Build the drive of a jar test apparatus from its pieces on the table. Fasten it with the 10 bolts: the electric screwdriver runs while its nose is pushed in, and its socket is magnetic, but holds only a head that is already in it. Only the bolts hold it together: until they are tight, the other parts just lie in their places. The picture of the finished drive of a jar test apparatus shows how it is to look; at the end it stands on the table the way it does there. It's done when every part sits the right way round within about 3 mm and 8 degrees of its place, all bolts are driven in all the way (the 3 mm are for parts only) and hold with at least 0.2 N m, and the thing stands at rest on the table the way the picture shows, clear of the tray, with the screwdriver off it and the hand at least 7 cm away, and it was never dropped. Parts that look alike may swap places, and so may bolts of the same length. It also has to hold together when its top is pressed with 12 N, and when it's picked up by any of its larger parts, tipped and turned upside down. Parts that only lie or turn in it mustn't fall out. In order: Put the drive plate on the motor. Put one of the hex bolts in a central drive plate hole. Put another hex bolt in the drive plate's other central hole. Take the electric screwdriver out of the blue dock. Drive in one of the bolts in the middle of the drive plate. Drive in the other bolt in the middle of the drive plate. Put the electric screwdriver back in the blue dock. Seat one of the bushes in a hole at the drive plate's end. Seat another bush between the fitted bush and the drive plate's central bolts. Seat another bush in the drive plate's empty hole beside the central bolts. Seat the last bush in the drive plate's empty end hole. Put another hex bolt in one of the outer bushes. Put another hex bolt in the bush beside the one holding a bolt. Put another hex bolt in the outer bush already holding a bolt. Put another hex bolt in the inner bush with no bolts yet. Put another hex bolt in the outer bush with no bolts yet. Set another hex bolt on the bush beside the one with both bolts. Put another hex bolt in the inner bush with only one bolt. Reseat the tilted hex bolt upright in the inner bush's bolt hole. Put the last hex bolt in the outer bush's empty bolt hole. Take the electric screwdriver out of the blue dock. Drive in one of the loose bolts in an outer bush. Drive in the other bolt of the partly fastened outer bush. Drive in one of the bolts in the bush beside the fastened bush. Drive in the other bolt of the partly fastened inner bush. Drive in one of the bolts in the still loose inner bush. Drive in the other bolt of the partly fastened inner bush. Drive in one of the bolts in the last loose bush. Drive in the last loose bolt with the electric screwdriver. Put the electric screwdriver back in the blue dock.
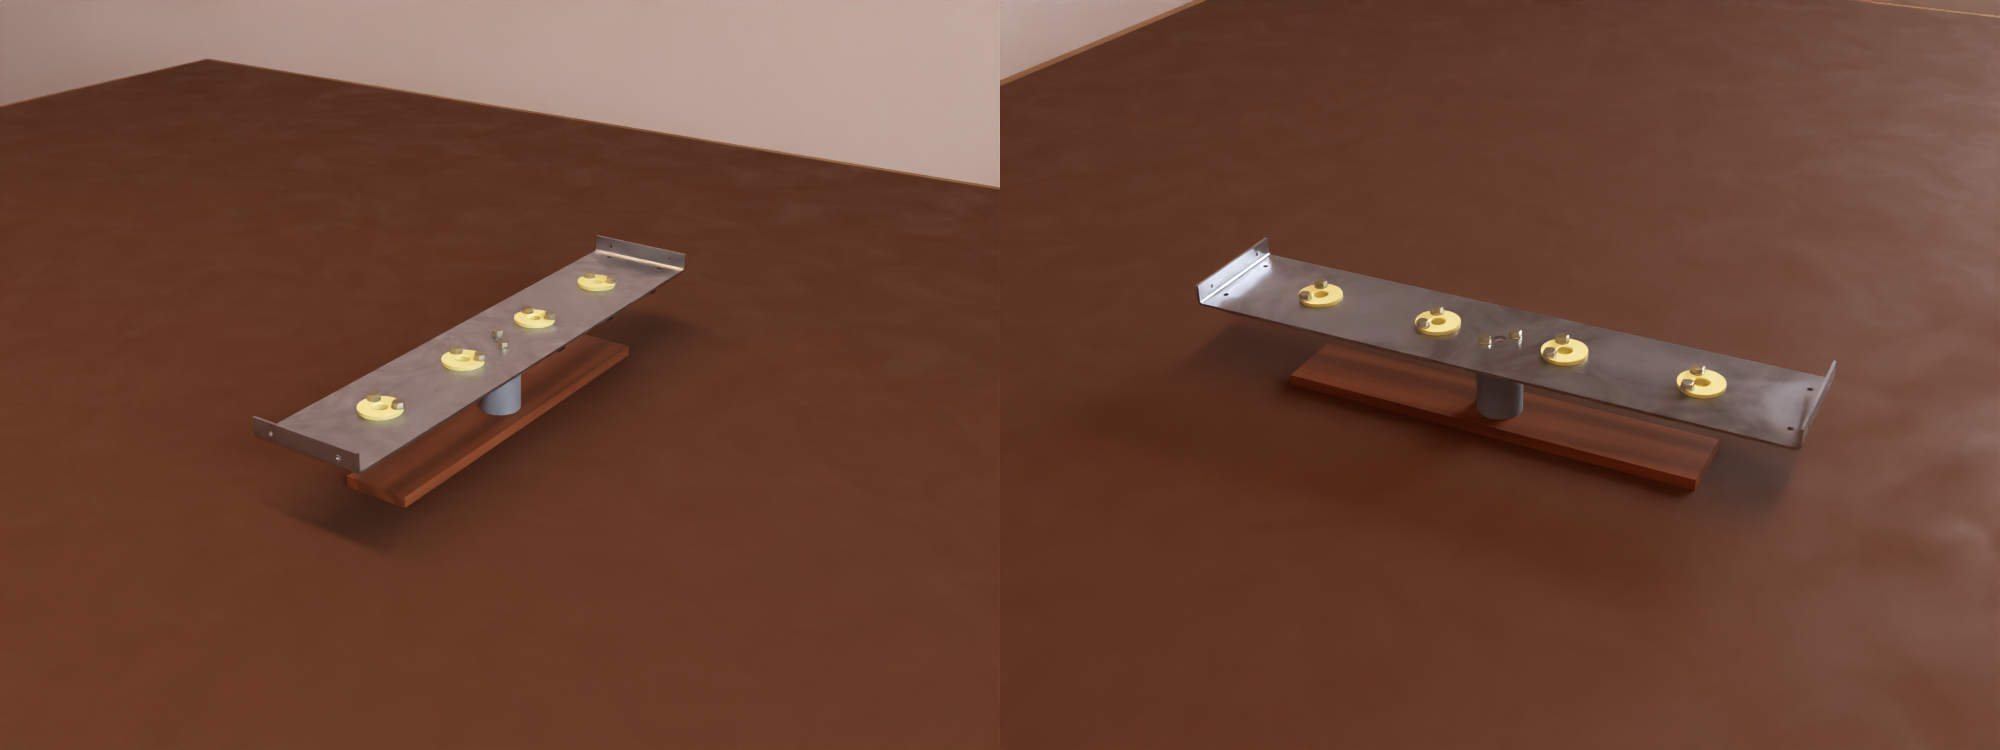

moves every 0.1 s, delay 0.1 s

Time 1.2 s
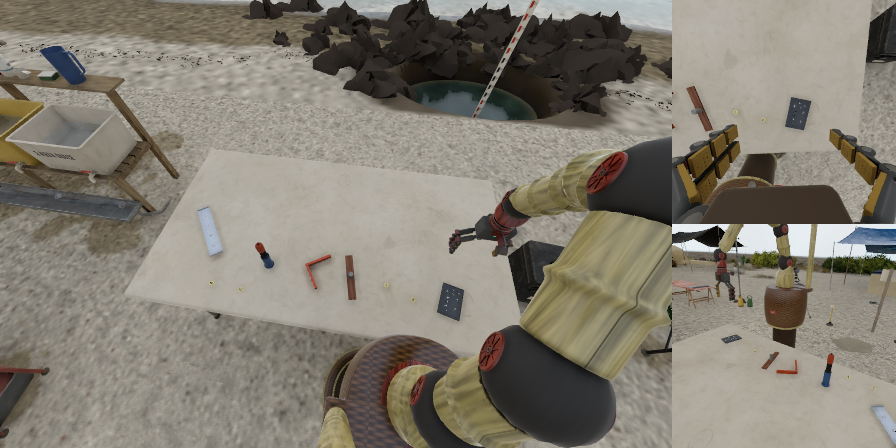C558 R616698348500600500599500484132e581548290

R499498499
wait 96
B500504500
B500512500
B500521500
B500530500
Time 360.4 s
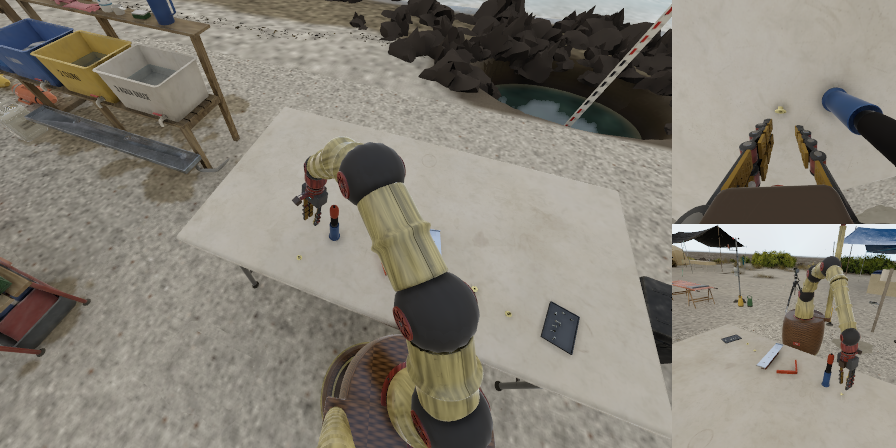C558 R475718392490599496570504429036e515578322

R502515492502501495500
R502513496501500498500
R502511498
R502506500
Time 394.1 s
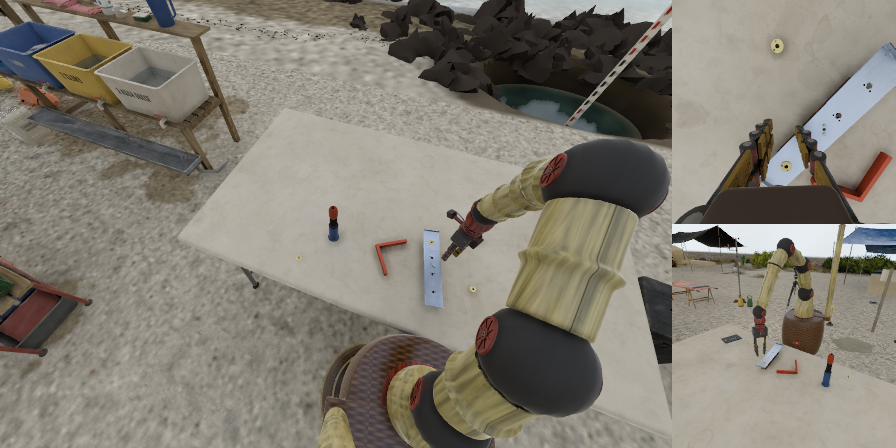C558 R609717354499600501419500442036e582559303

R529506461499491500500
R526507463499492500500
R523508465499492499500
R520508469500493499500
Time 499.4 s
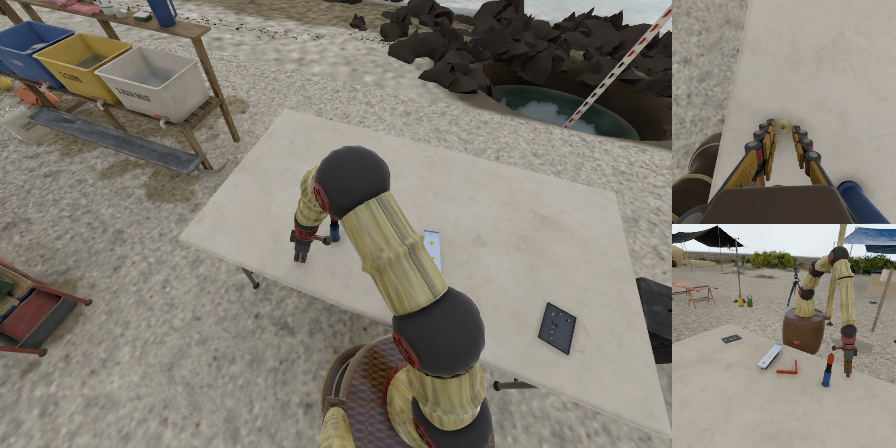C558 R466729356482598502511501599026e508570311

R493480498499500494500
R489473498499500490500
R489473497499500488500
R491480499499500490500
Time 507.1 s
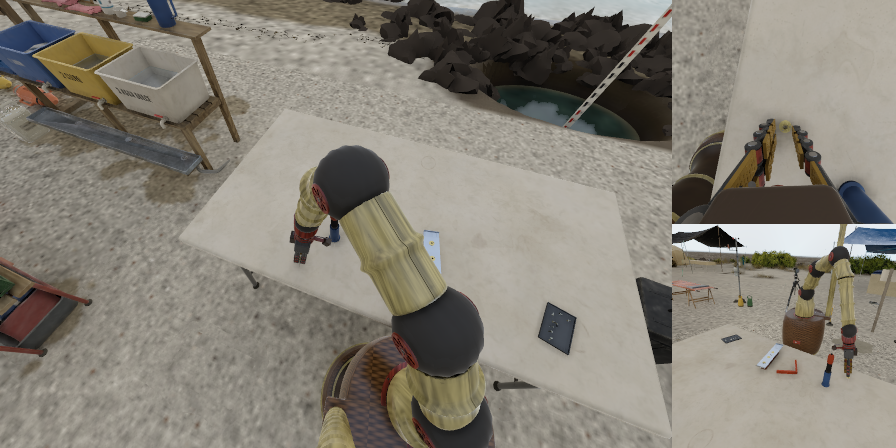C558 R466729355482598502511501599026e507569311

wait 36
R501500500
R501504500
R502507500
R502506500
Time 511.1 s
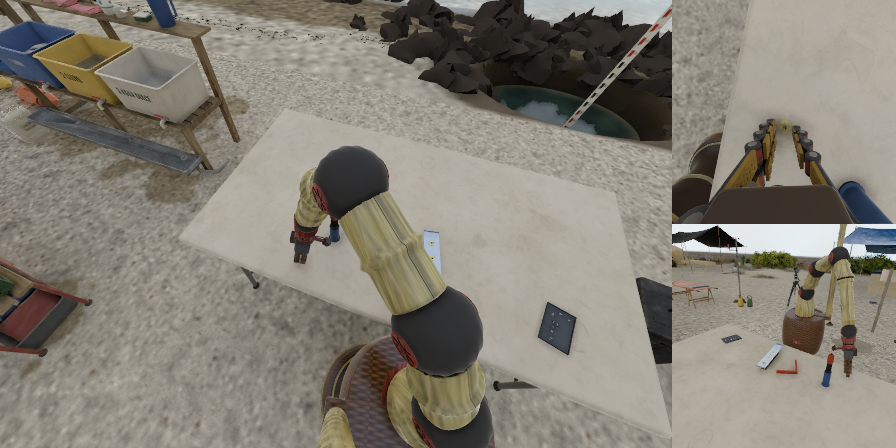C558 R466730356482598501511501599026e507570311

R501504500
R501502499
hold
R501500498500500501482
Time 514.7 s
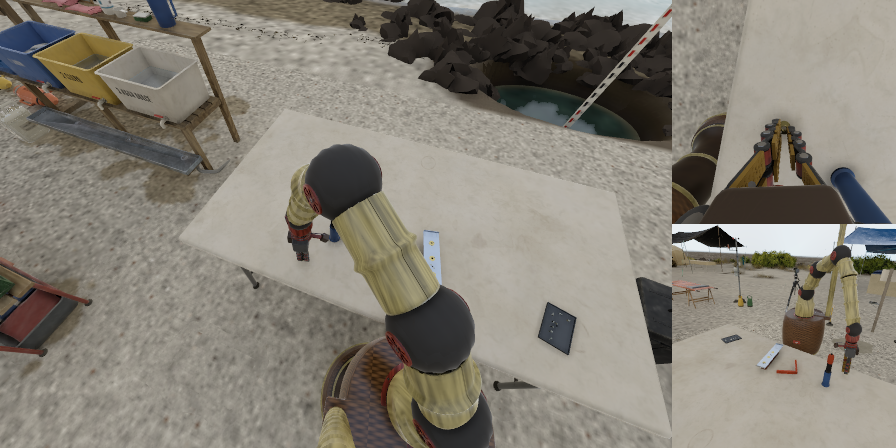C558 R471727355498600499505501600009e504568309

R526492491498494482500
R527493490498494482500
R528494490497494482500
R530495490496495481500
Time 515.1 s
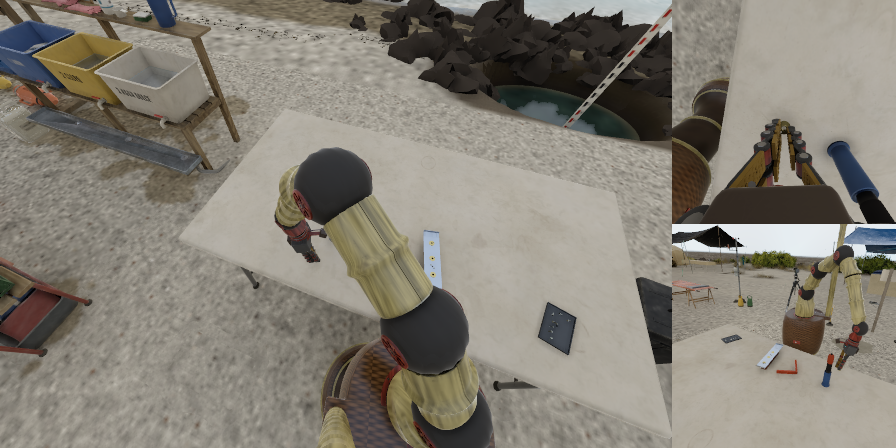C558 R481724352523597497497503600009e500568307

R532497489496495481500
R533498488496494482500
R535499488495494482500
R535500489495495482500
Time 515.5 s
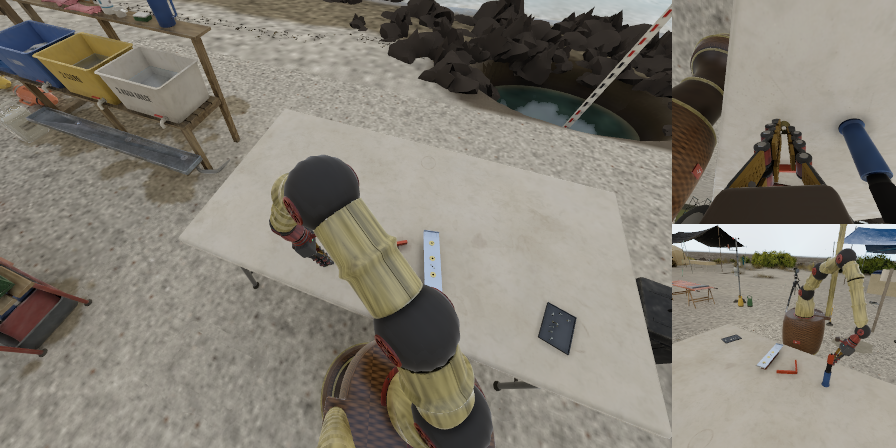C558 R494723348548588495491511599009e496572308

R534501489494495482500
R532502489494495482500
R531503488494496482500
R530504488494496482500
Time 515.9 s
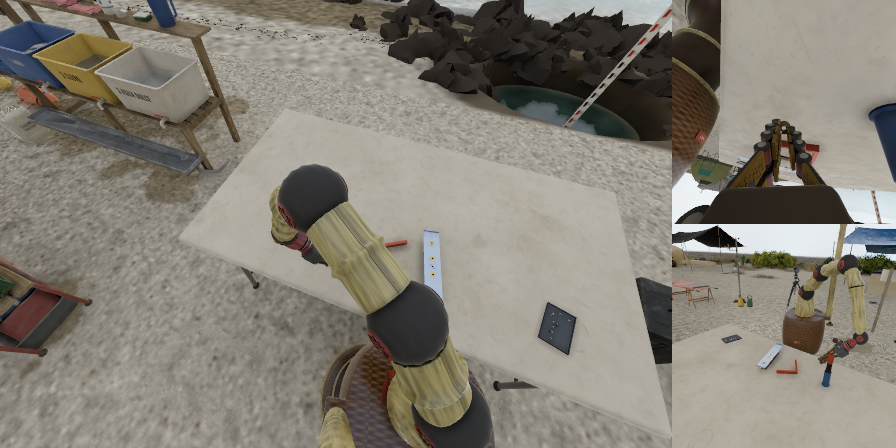C558 R509723344569572493488522597009e492580311

R528505490493496482500
R526506491493496483500
R525507491493497483500
R522507492493497483500
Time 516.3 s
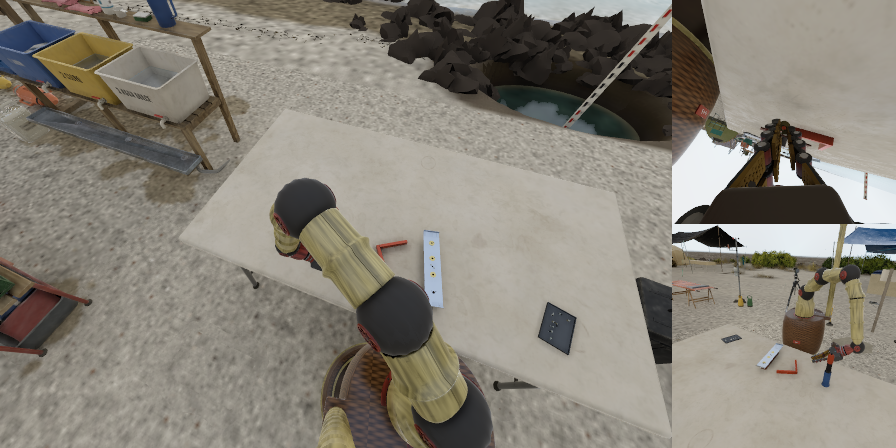C558 R520726340585552491489534593009e488593316

R519509493493497484500
R514510495494498486500
R510509496496499489500
R507505497497499493500
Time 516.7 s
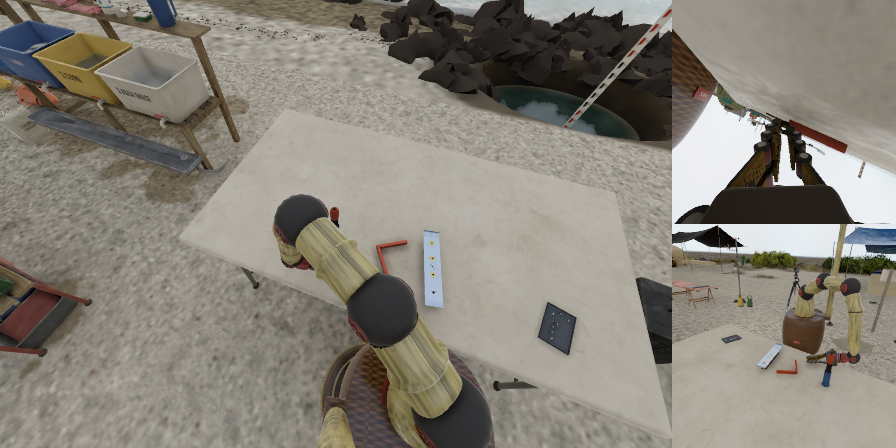C558 R528730338595530490496545589009e484610319

R504502498499499497500
hold
hold
hold
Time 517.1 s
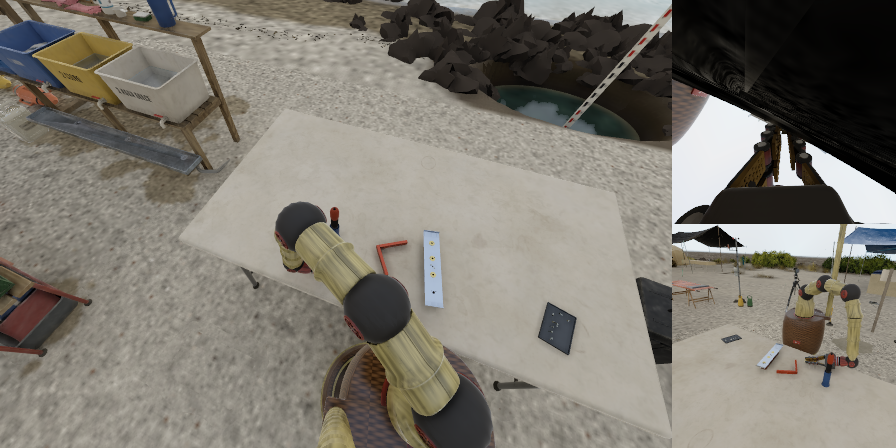C558 R530731337597523490498547588009e483616320

hold
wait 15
R500501499
R500503499
R500502499
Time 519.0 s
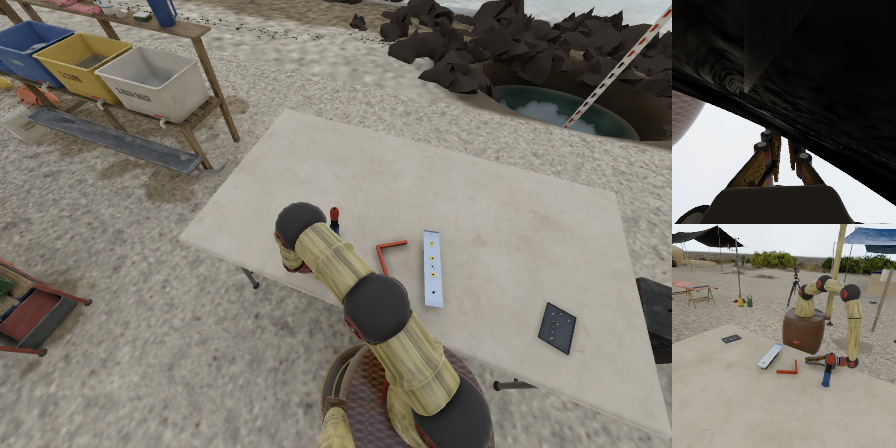C558 R530732337597523490498547588009e483616320

R500501500500500500505
R501500500
hold
R501500500500500501500
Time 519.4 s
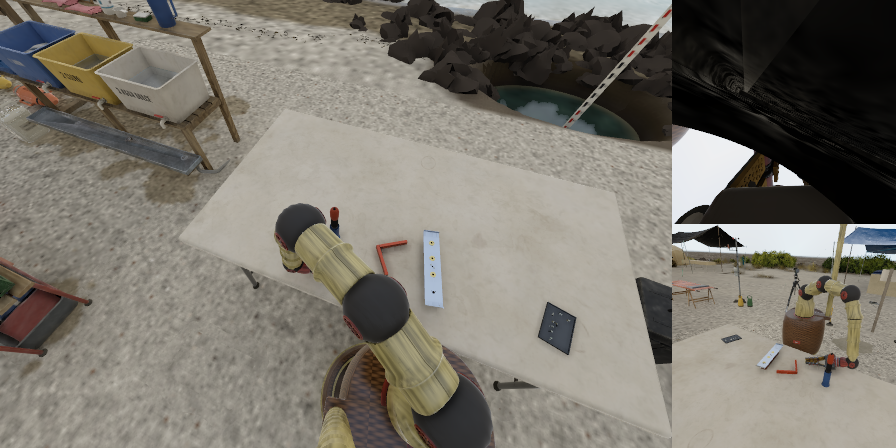C558 R529733338597523490498548588012e483617321

R501499498
R500498498
R499497498
R496497499
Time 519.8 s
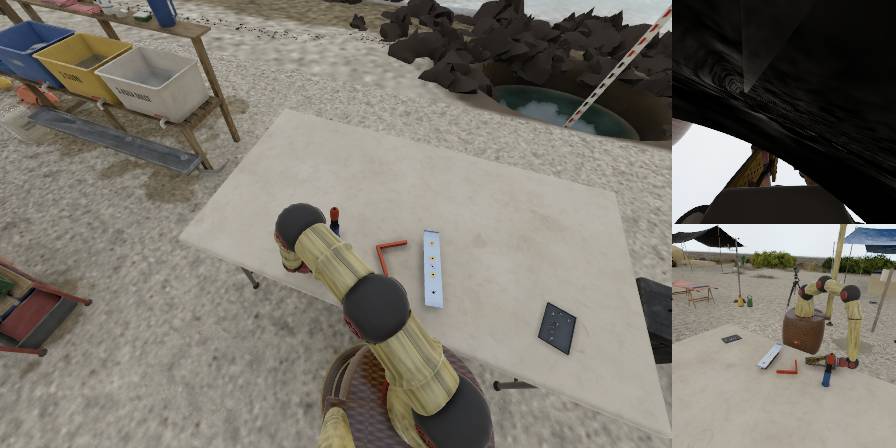C558 R529732338597523490498548588014e483617321

R493497500
R489495500
R485492501500500500522
R482489502
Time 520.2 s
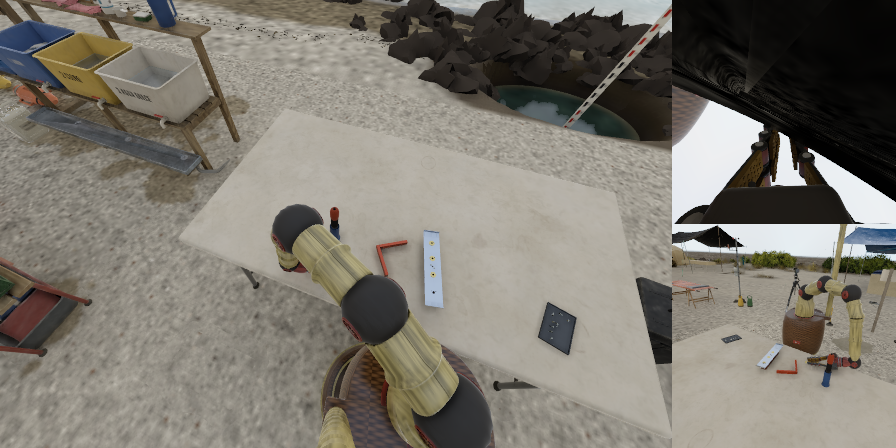C558 R525731338597523490498548588014e482617319

R483487502
R489488501
R495492499
R499496498
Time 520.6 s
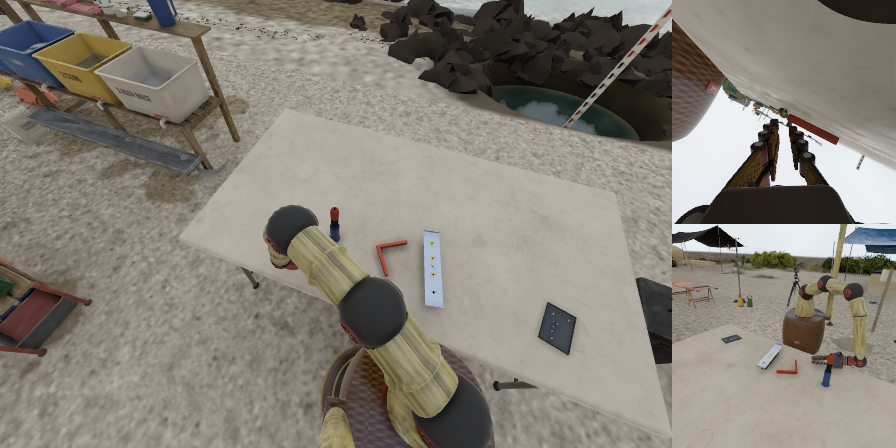C558 R519727339597523490498548588019e479614317

hold
R500498499
hold
hold
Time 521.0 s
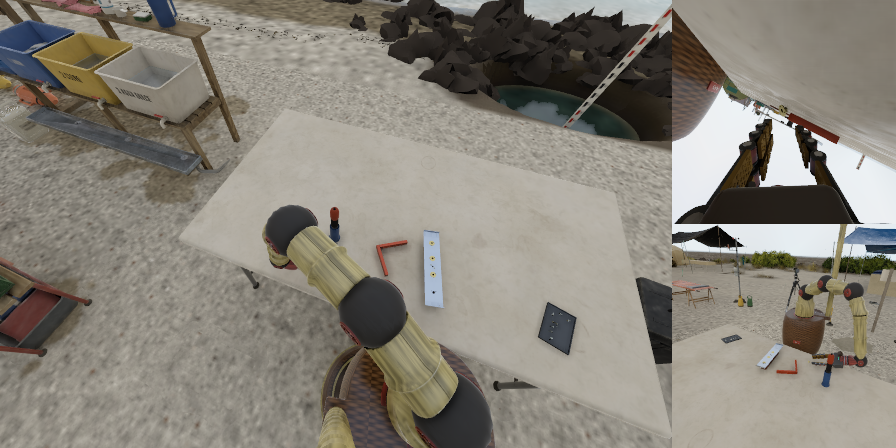C558 R519727339597523490498548588036e479614317

hold
hold
hold
hold
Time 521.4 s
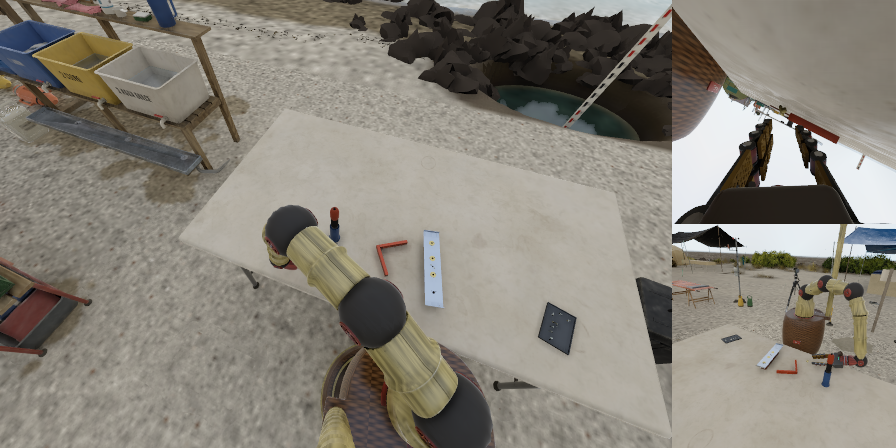C558 R519727339597523490498548588036e479614317

hold
hold
hold
hold
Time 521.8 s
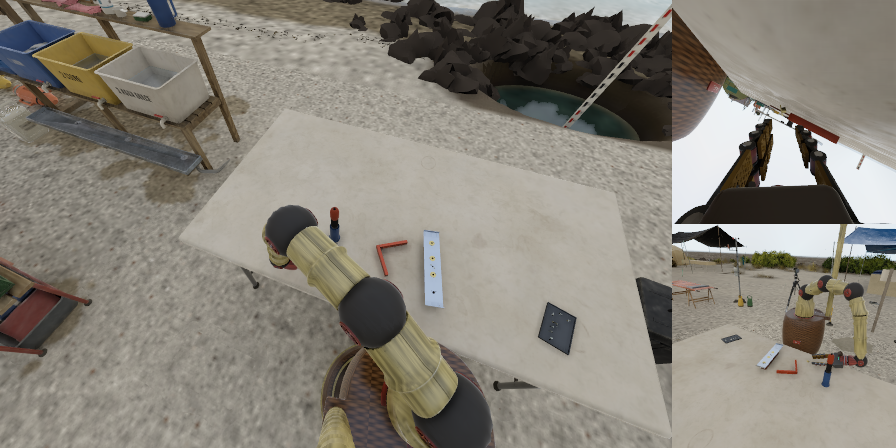C558 R519727339597523490498548588036e479614317

hold
hold
hold
hold
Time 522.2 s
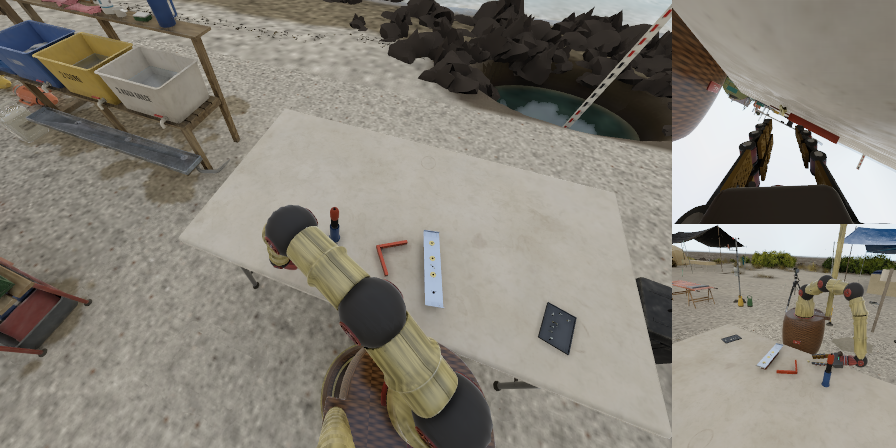C558 R519727339597523490498548588036e479614317

hold
hold
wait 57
R501498499500500501500
R501495498498499504500
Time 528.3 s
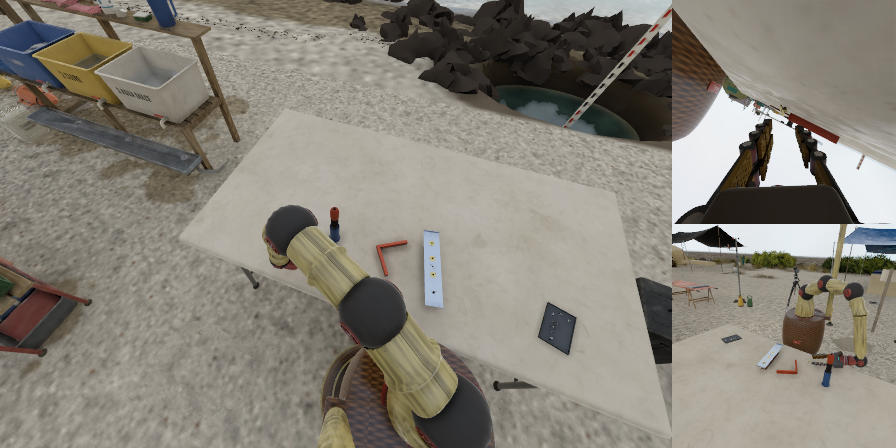C558 R519727339597523490498548588036e479614317

R502493497496498508500
R502494496495498512500
R502497495493497515500
R502498495492496517500
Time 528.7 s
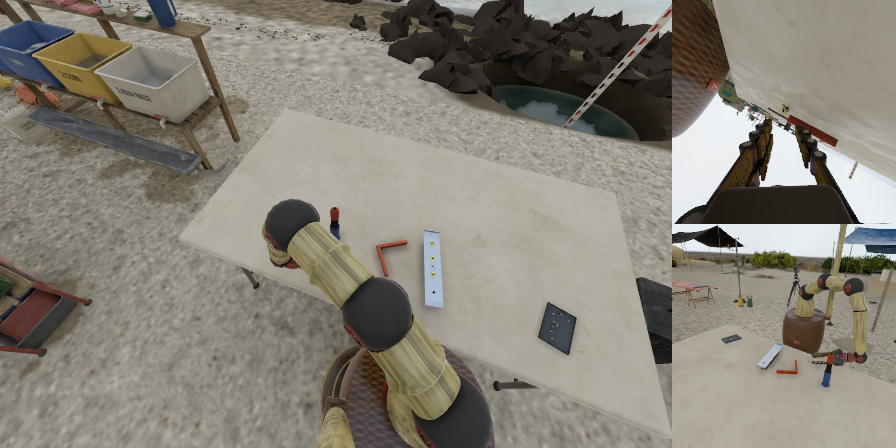C558 R519725338594533491491552585036e481606316

R502498495492496517500
R502498494493495517500
R502499494493495517500
R502499494493494517500
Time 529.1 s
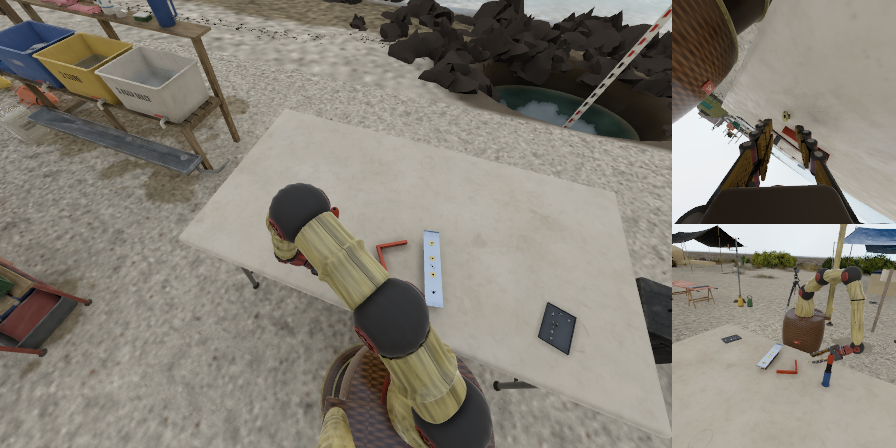C558 R520726336584553492472557577036e487591313

R502499495494494517500
R502499495494493517500
R502499495494492517500
R502499495495492517500
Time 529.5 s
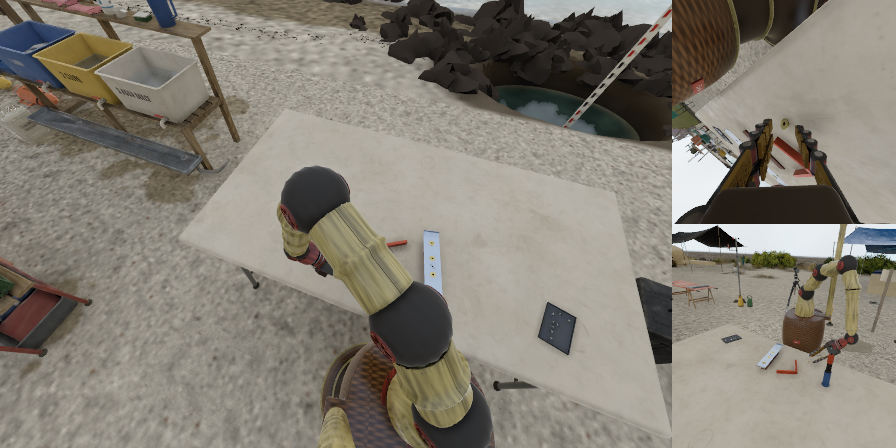C558 R520726334569572493451554568036e495578311

R501498495496492517500
R501498494496492516500
R502498494496491516500
R502499495497491516500e522481500
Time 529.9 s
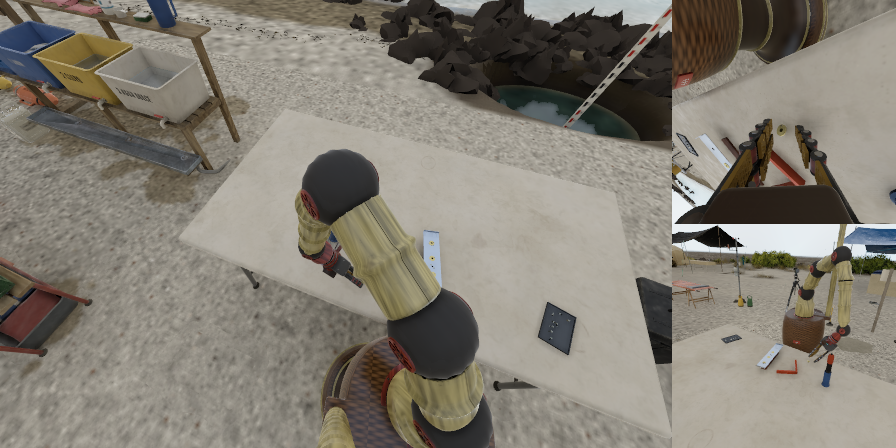C558 R520727333551586495431544557036e504568308

R502498495498491517500
R501498495498490517500
R502500494499490516500
R502499494499490516500
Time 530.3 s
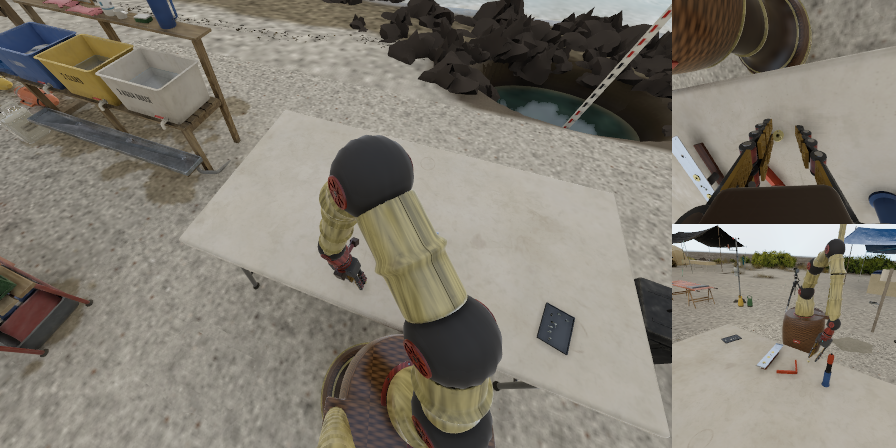C558 R521729331529596497415527544036e514561307

R502499494499490516500
R501499496500491514500
R501500496501493511500
R501503496501495507500
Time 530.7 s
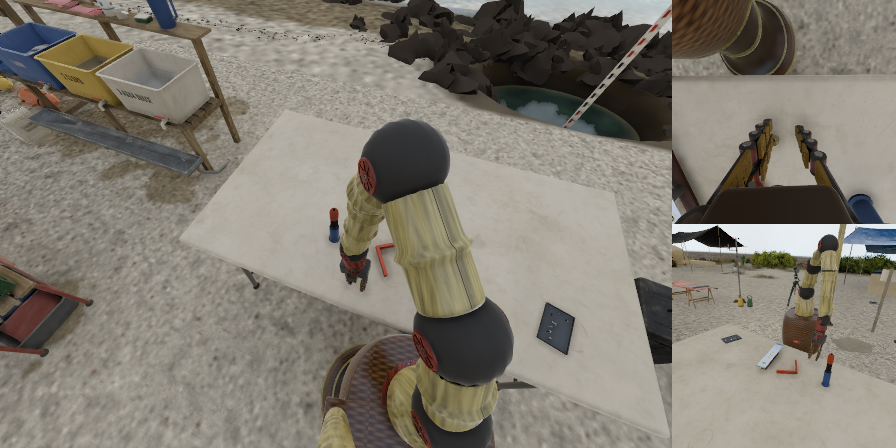C558 R521729330508600499405507531036e523557309

R501506498501497504500
R501505500
R501502502
R502500504
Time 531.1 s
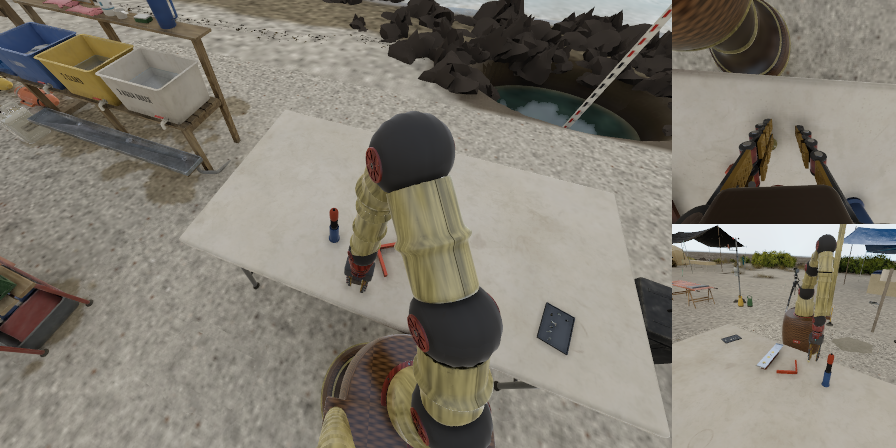C558 R521731329501600500404500527036e525558313

R503499505
R503498506
R503498505
R502495504
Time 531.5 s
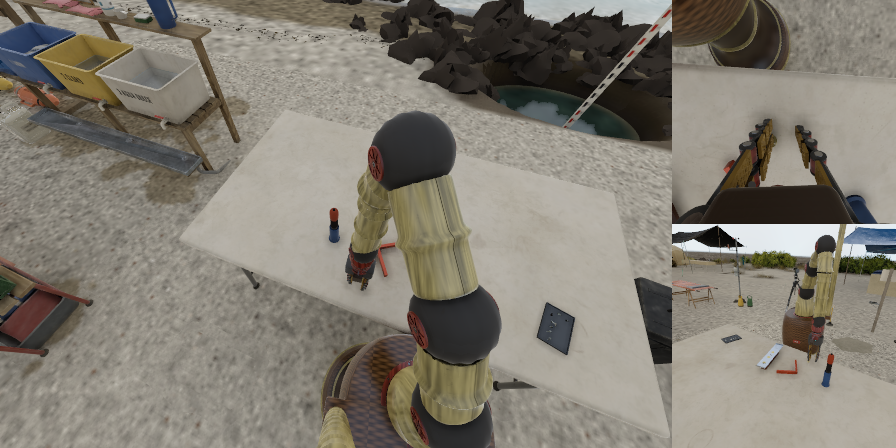C558 R521732332501600500404500527036e526559315

R502491503
R506490503
R513492504
R517495506
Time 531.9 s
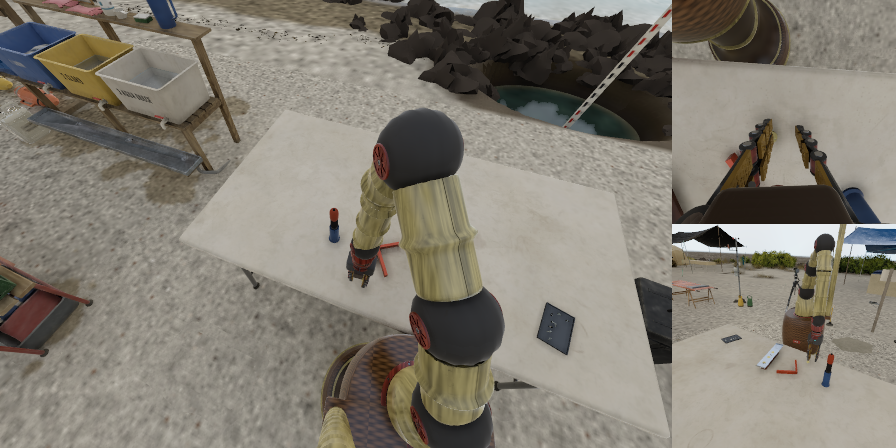C558 R523729334500600501404500526036e528557313

R516497507
R510498504500499500500
hold
R501498499500500500500
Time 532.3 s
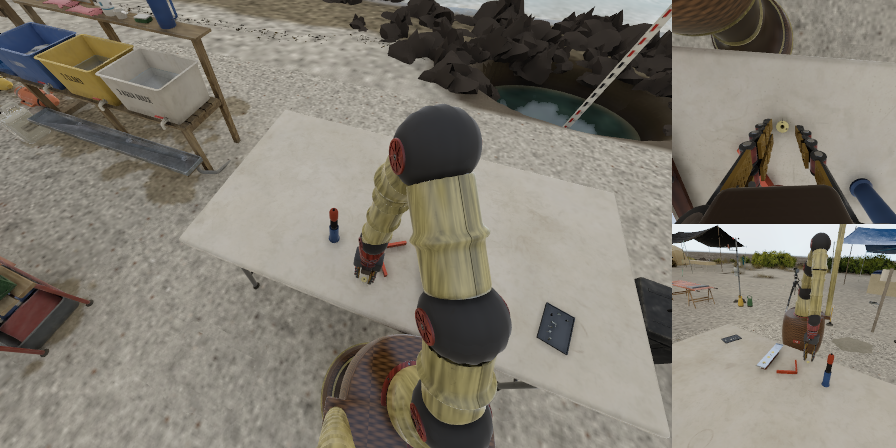C558 R528728336500600500403500526036e533556314

hold
hold
hold
hold
hold
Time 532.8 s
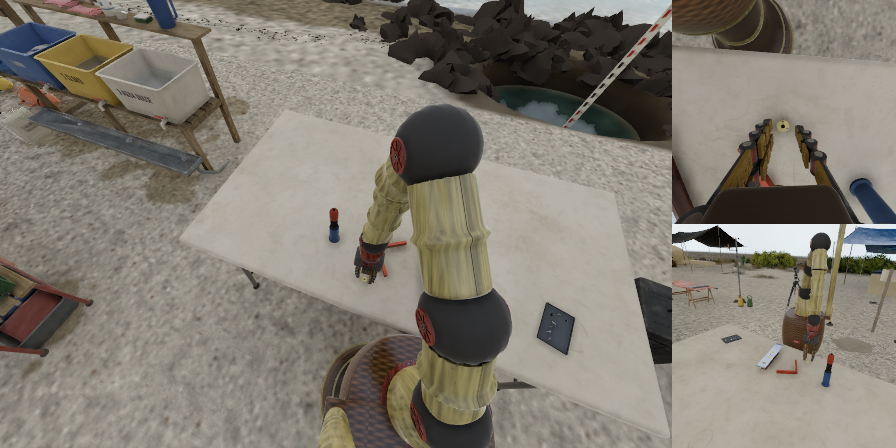C558 R528728337500600500403500526036e533556314

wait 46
R501500499500504500500
R501501499500508500500
R501502499500512500500
R501503498500514500500
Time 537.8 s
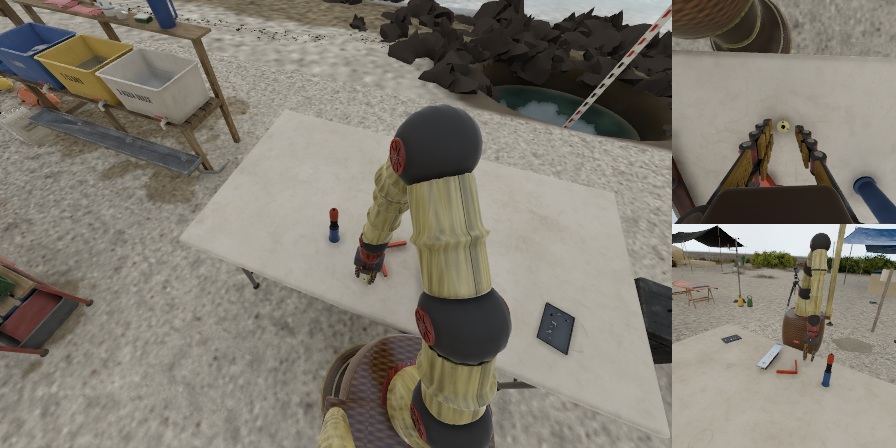C558 R529729337500600500405500531036e533557315

R501503498500515500500
R501503498501514500500
R501503499501511500500
R501504498500508500500
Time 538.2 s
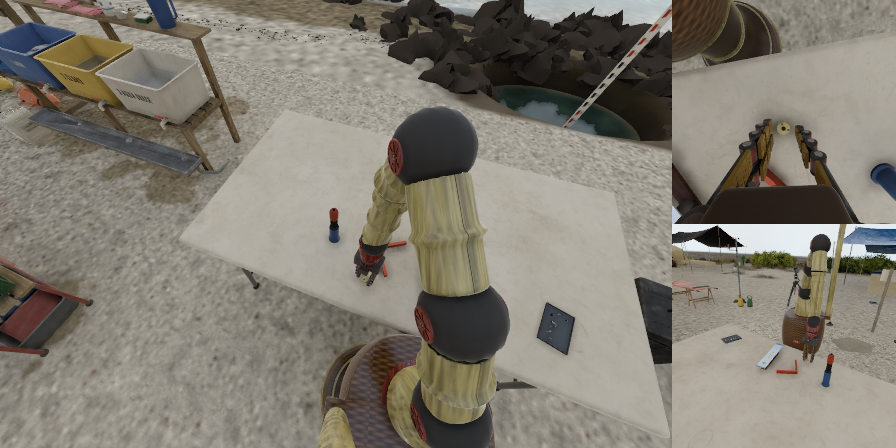C558 R529731336500600500414500551036e533558316

R501505499
R501506499
R501504498
hold
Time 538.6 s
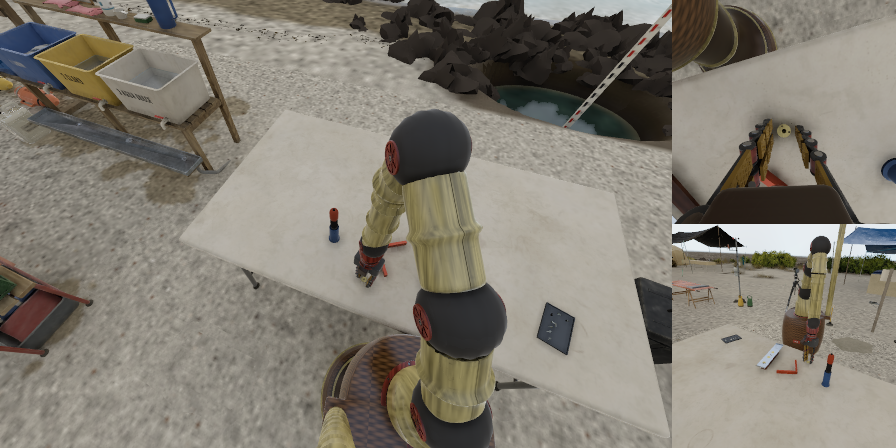C558 R529733336501600500418501557036e532560318

hold
hold
R501498499500500500481
hold
hold
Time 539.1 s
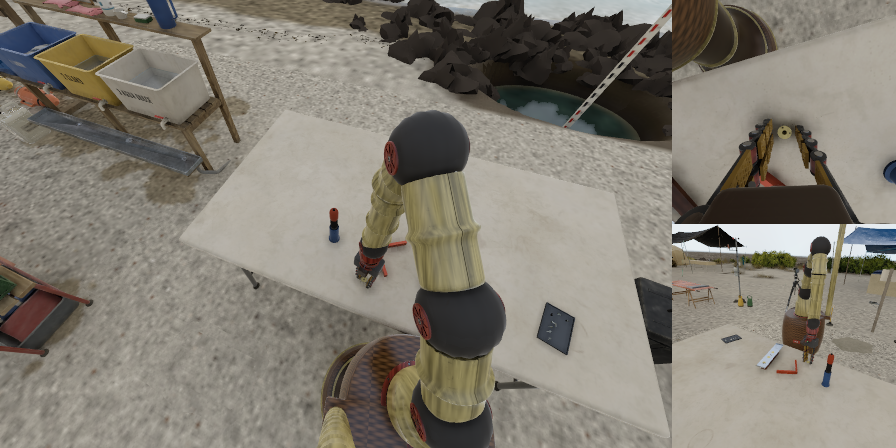C558 R529734336501600500418501557036e532561318

hold
hold
hold
hold
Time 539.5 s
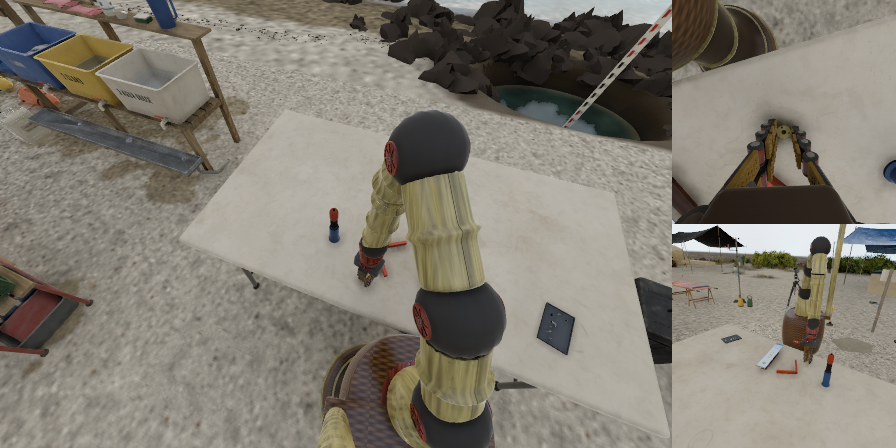C558 R529734336501600500418501557021e532561318

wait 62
R501495499
R501487499500501500500
R505482498500505501500
R513481496500511501500
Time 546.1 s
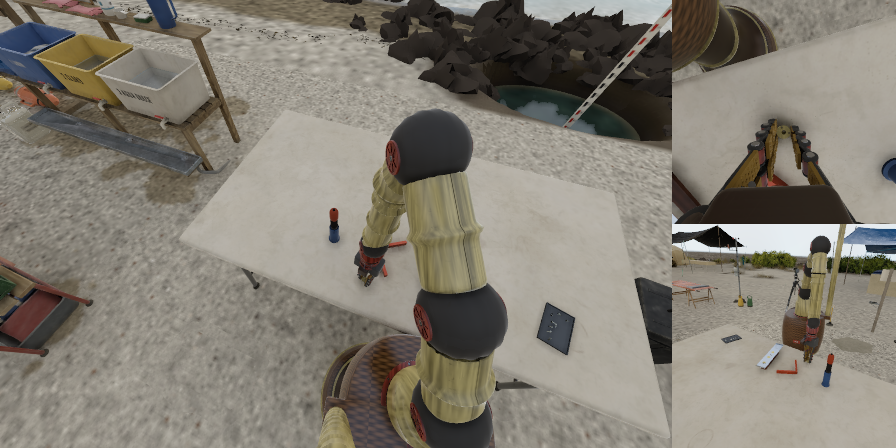C558 R529732335501600500418501557021e533559316

R518485495499516501500
R520489495499518501500
R520493495499518501500
R520493495499518501500
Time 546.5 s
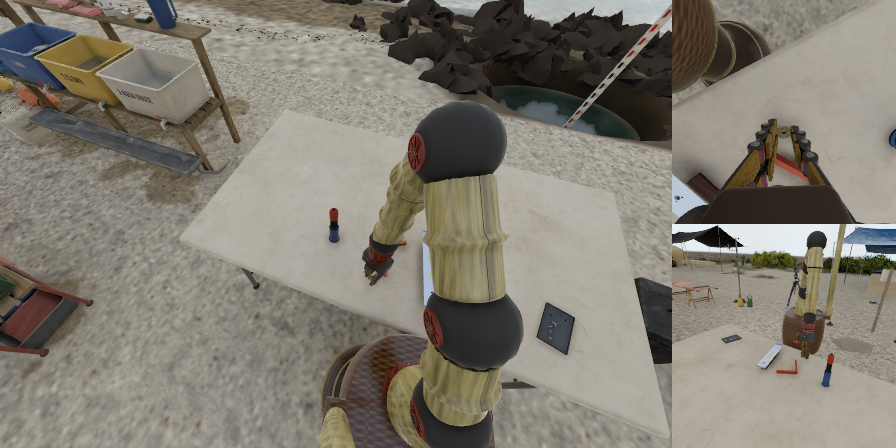C558 R535726334499600499431500573021e539554313

R520494494499519501500
R521495493499519500500
R520496493499518500500
R520496493498518500500
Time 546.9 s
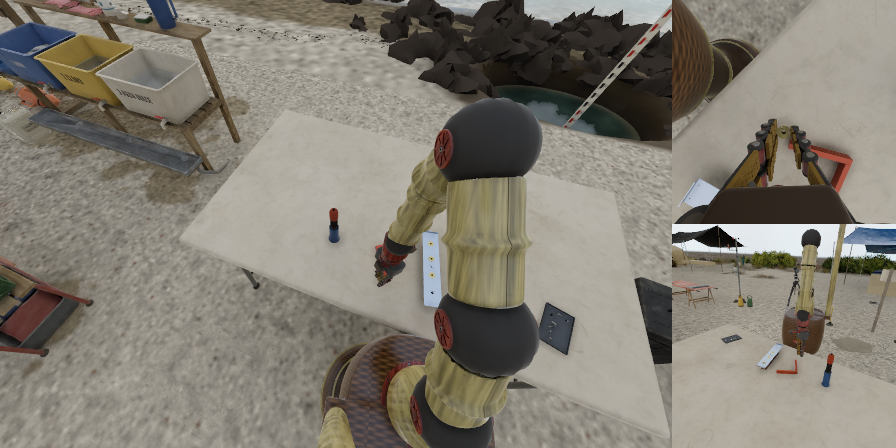C558 R543724332497600498454500589021e547552311

R520496493498518501500
R520496494498518501500
R520496493498518500500
R520496494498518500500
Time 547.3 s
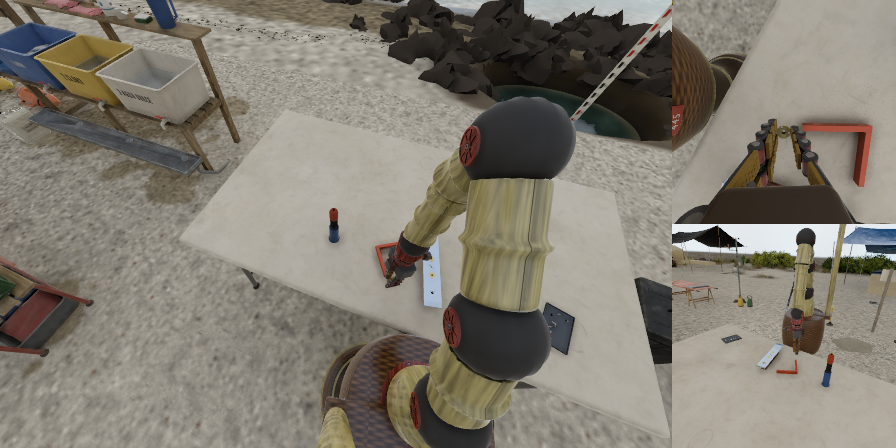C558 R551722330495600497479502598021e554551309

R520496494499518500500
R521495494498518500500
R520495494498518500500
R519495494498518500500
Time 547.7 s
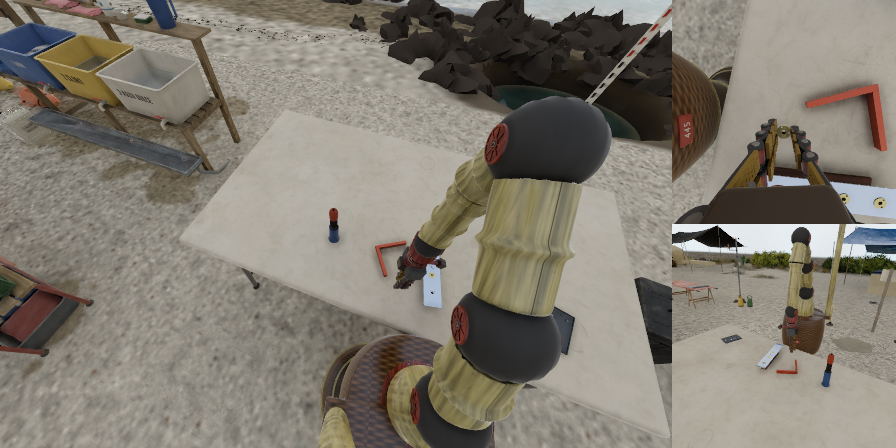C558 R560721328493600496506505600021e561549307

R519495494498518500500
R519495494498518500500
R519495493497518500500
R520495493497518500500
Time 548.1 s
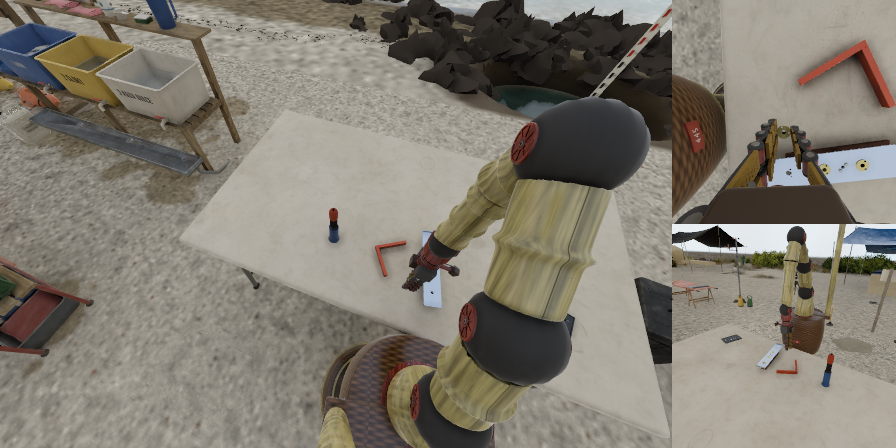C558 R567719326491599495533508594021e568548305

R521496494497518499500
R520496495497518499500
R519496495497518499500
R519496494498518500500
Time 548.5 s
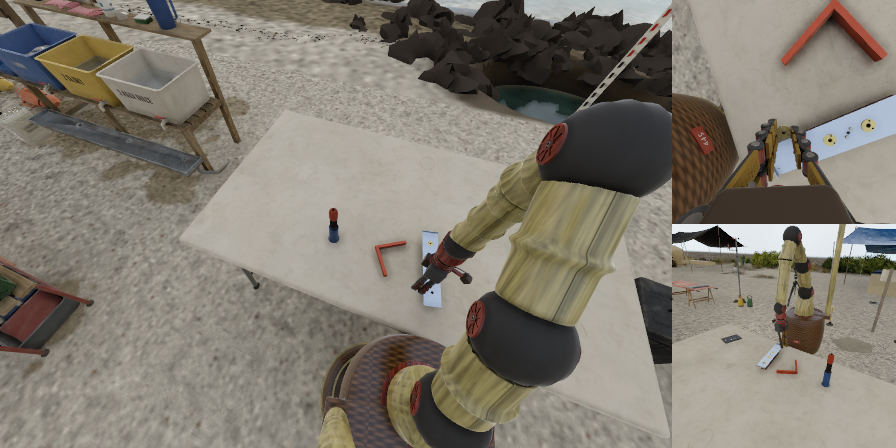C558 R576718324490599493557512582021e574547303

R519497494498517500500
R519499495497517499500
R517502495497516499500
R513506495498513500500
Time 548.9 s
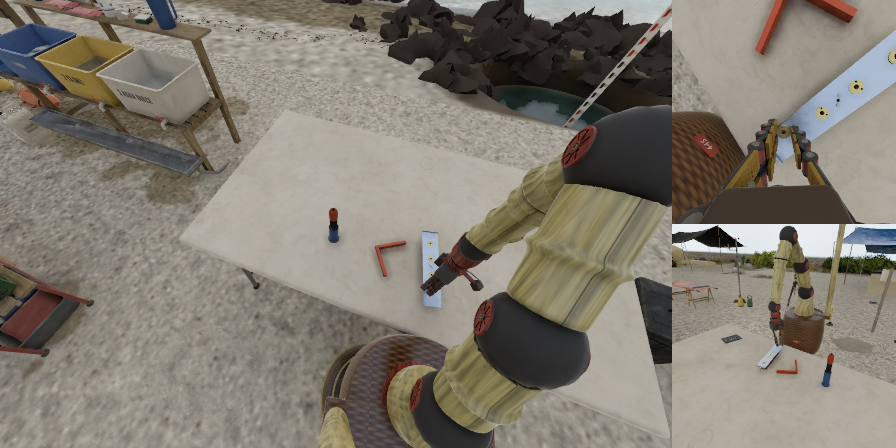C558 R584717322488599493576514564021e580548301

R509508497498508500500
R504509498
R501507499500501499500
R499503499
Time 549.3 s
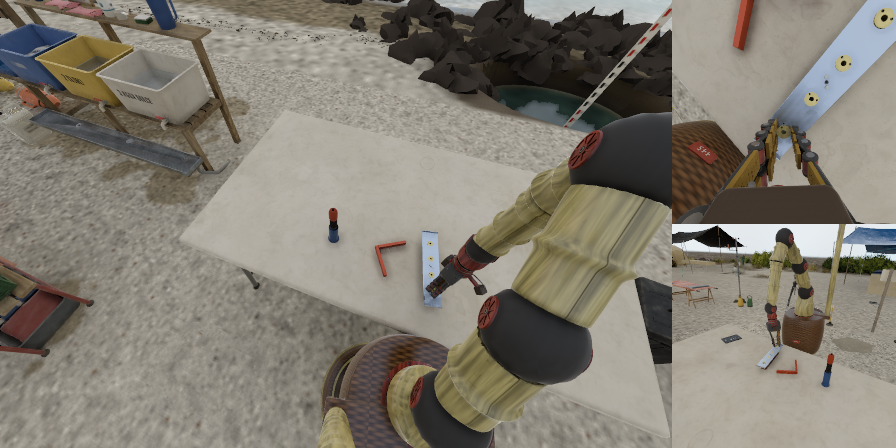C558 R588721321486599491583516553021e584551303

R499499499
hold
hold
hold
